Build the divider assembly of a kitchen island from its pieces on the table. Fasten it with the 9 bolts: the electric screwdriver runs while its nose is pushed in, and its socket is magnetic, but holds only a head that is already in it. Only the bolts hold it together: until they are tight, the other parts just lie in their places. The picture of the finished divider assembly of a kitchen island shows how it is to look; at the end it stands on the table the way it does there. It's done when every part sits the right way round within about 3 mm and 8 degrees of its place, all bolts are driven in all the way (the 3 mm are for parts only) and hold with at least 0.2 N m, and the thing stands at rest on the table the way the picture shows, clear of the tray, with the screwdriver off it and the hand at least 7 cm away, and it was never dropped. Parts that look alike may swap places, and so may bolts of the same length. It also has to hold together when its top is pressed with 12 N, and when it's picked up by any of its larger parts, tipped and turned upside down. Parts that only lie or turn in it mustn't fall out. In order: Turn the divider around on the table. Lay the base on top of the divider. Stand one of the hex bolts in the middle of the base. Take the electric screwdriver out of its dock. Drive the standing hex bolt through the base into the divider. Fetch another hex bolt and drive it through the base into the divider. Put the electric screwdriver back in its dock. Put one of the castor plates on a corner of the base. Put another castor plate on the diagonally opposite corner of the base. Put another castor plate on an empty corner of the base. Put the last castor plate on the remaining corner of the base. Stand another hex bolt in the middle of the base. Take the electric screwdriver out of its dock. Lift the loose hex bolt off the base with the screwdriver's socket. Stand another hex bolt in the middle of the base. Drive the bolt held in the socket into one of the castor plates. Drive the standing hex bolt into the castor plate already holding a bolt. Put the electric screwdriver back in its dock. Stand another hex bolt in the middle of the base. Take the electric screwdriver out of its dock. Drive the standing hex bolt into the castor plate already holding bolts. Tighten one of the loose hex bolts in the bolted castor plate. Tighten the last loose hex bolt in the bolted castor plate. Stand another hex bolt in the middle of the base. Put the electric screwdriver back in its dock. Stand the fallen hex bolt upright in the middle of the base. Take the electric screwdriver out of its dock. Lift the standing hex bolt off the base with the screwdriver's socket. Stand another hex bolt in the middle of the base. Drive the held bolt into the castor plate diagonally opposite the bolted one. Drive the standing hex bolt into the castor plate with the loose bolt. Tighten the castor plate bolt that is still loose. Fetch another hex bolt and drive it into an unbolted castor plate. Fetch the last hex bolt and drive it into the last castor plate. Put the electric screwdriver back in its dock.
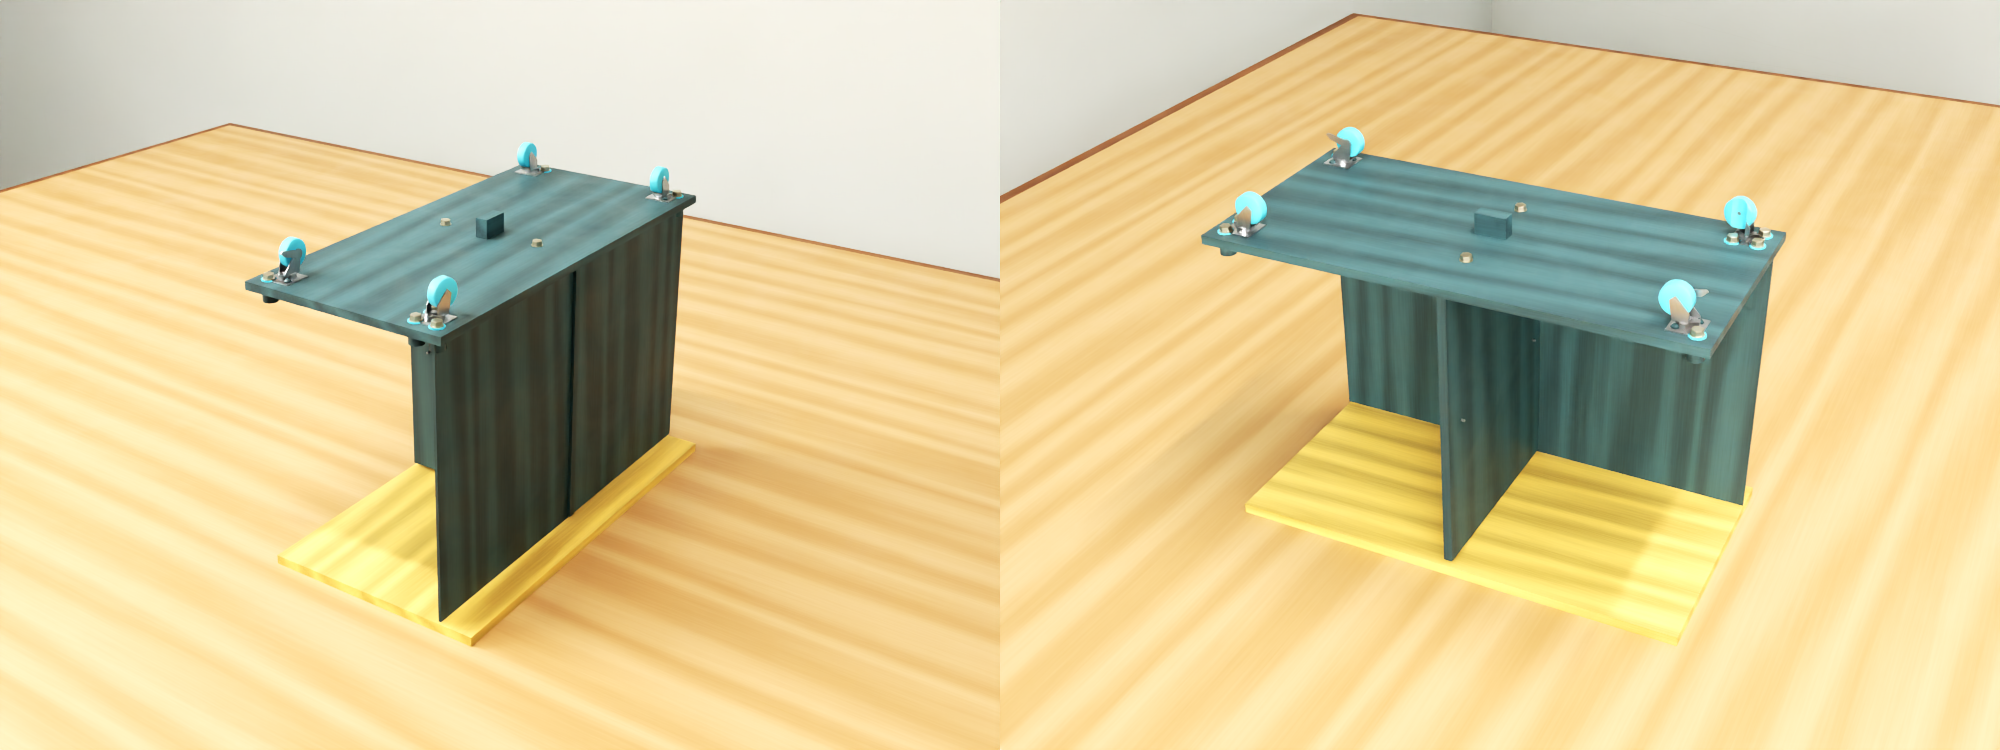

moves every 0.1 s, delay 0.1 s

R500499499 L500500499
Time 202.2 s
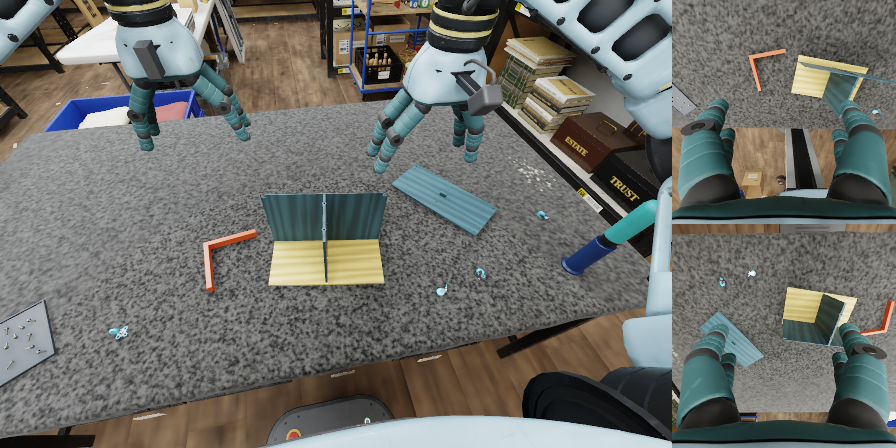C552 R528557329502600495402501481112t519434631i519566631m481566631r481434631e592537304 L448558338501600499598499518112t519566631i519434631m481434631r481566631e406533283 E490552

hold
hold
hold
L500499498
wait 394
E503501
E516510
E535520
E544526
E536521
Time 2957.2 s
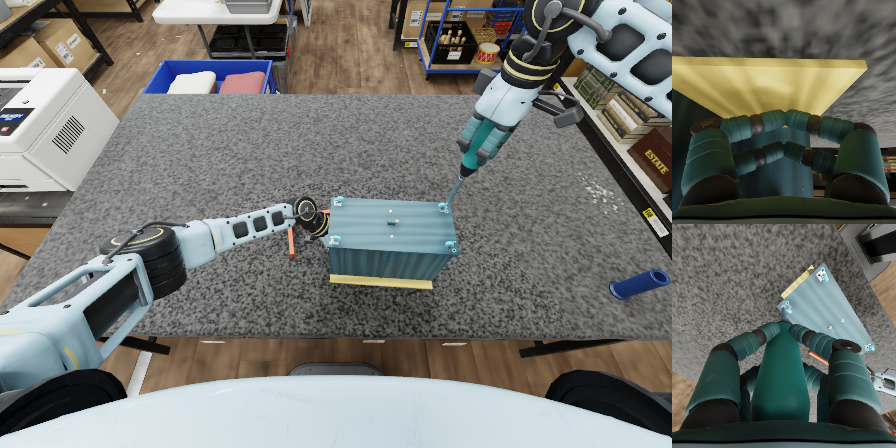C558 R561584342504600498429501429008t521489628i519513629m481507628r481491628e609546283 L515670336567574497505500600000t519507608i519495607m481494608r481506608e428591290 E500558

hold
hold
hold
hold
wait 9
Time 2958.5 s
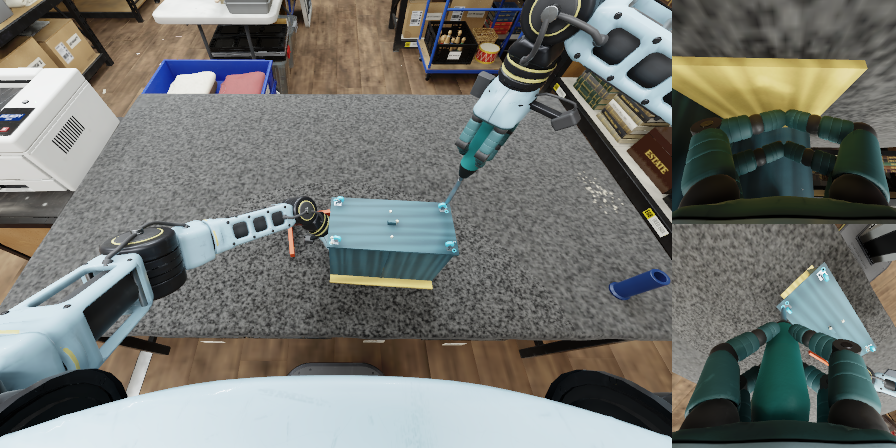C558 R561584342504600498429501429008t521489628i519513629m481507628r481491628e609546283 L515670336567574497505500600000t519507608i519495607m481494608r481506608e428591290 E500558

R499499498
R500500499
hold
R500500499
hold
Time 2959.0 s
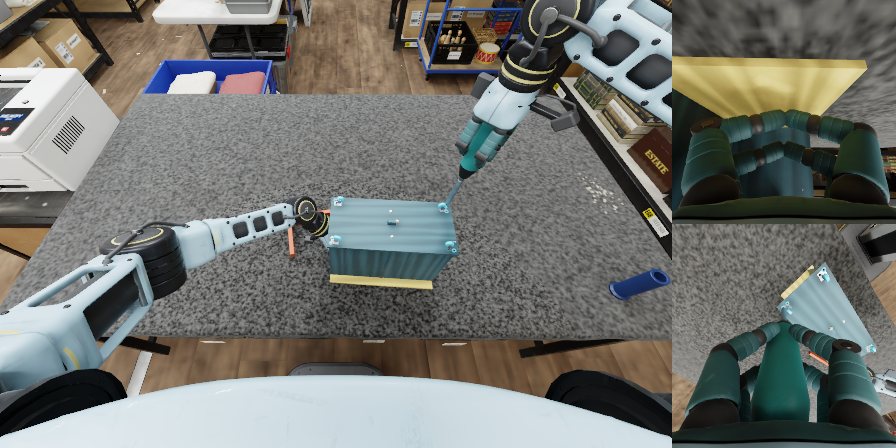C558 R561585342505600498429501429008t521489628i519513629m481507628r481491628e609546283 L515670336567574497505500600000t519507608i519495607m481494608r481506608e428591290 E500558

hold
R499499498
hold
hold
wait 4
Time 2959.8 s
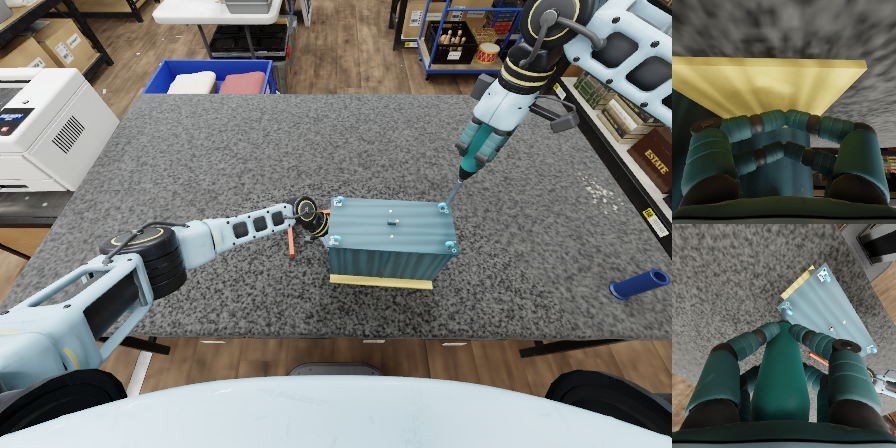C558 R561585342505600498429501429008t521489628i519513629m481507628r481491628e609546283 L515670336567574497505500600000t519507608i519495607m481494608r481506608e428591290 E500558

hold
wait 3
R498497499
hold
hold
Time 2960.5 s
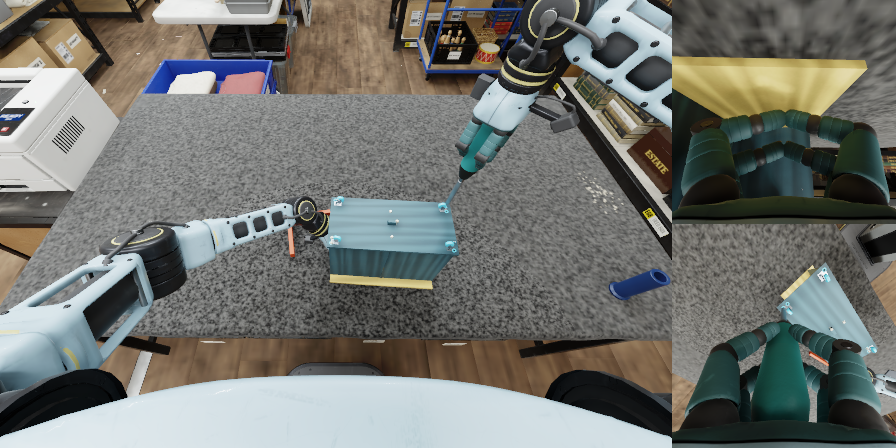C558 R561585342504600498429501429008t521489628i519513629m481507628r481491628e609546283 L515670336567574497505500600000t519507608i519495607m481494608r481506608e428591290 E500558

hold
hold
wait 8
R499498498
hold
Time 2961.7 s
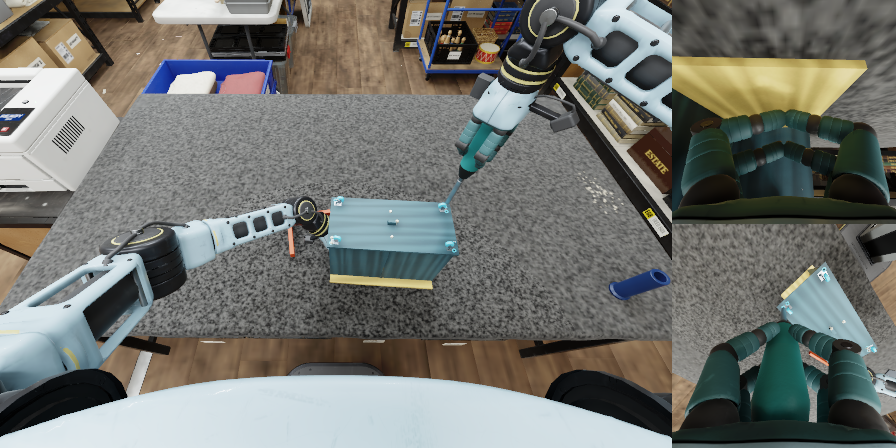C558 R561585342504600498429501429008t521489628i519513629m481507628r481491628e609546283 L515670336567574497505500600000t519507608i519495607m481494608r481506608e428591290 E500558

hold
R499498498
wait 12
R500498499
hold
hold
hold
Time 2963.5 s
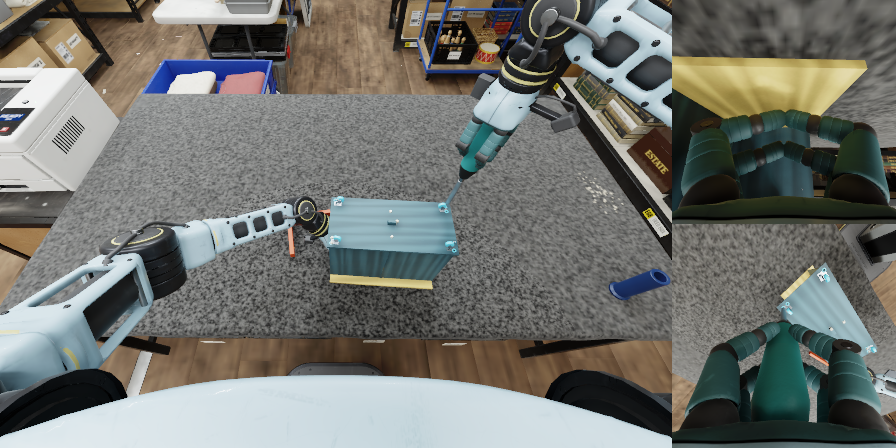C558 R561585342504600498429501429008t521489628i519513629m481507628r481491628e609546283 L515670336567574497505500600000t519507608i519495607m481494608r481506608e428591290 E500558

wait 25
R498498498
hold
hold
hold
hold
hold
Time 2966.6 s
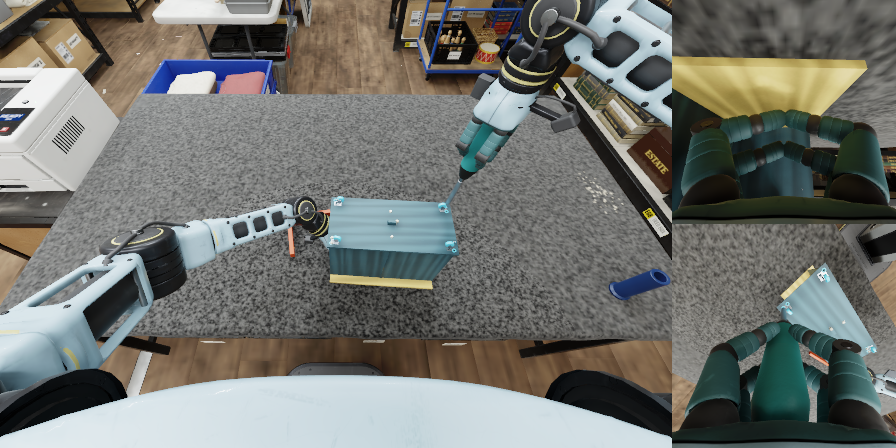C558 R561585341504600498429501429008t521489628i519513629m481507628r481491628e609546283 L515670336567574497505500600000t519507608i519495607m481494608r481506608e428591290 E500558

hold
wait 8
R498500499
hold
R498501499
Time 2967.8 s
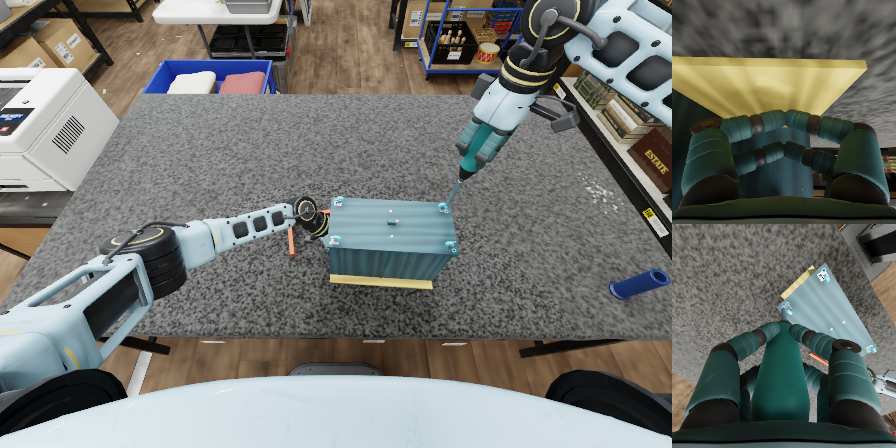C558 R561585341504600498429502429008t521489628i519513629m481507628r481491628e609546283 L515670336567574497505500600000t519507608i519495607m481494608r481506608e428591290 E500558

hold
R499499498
hold
hold
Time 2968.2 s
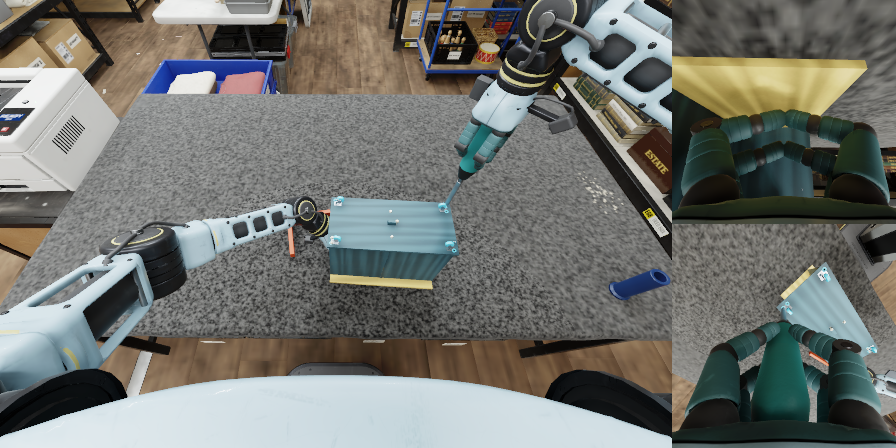C558 R561586342505600498429502429008t521489628i519513629m481507628r481491628e609546283 L515670336567574497505500600000t519507608i519495607m481494608r481506608e428591290 E500558

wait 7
R499498499
R500498499
R500498500
hold
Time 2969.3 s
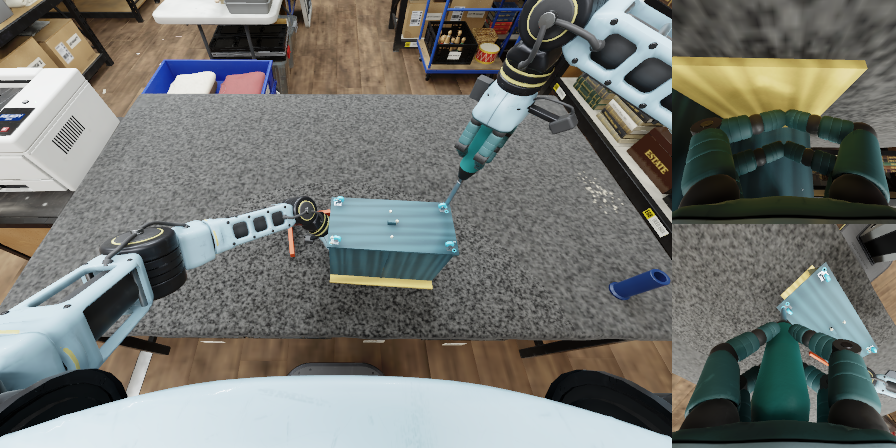C558 R561586342504600498429502429008t521489628i519513629m481507628r481491628e609546283 L515670336567574497505500600000t519507608i519495607m481494608r481506608e428591290 E500558

R500498499
R500498499
R501498499
hold
